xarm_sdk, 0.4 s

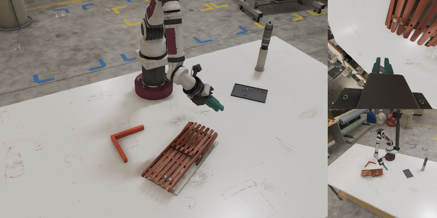R 343 101 102, 11 67 -74, -73 -45 -52, 11. Camera 1057 -483 827, -69 35 -63, 45 89 0
arm.set_servo_cartesian([342.8, 100.8, 101.7, -145.0, 25.8, -41.2])
arm.set_gripper_position(117)

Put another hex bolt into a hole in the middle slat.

arm.set_servo_cartesian([298.7, 181.9, 91.4, -155.0, 12.8, -25.1])
